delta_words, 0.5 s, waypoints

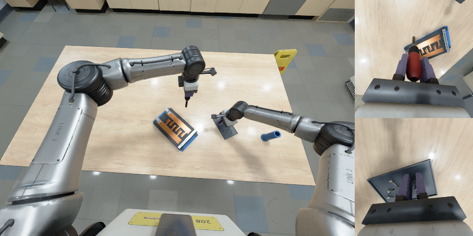R 284 717 248, -17 98 -5, -27 0 96, 13. L 52 479 325, 1 100 0, 11 0 -99, 30. Base. Camera 735, 0 93 36, 100 0 0

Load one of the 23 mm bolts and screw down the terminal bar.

R away 1 close 13 L up 1 close 30 B500500500
